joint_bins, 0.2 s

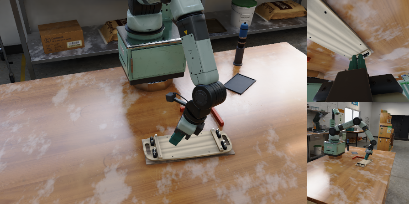R joints 1 60 6 86 -28 55 -29, 487 -70 841, -27 -31 -91, 79 -62 -2, 6. Camera 1178 -361 1541, -77 24 -59, 30 95 0

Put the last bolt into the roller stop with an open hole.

129 142 122 109 125 142 122 29
